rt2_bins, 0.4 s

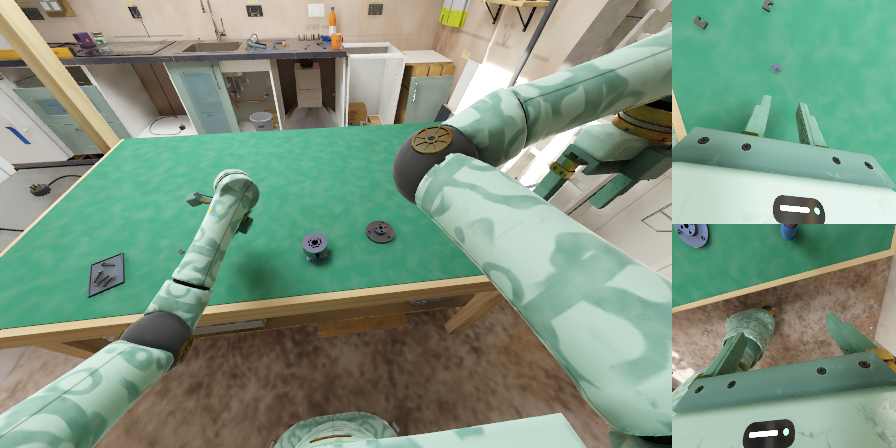R 395 -413 306, 0 0 -100, 0 -100 0, 110. L 592 241 67, 19 40 -89, 93 -37 3, 36. Base. Camera 168 -9 553, 67 -7 -74, -11 -99 0

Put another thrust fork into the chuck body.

0 128 128 128 128 128 128 0 132 176 117 61 156 170 171 128 128 128
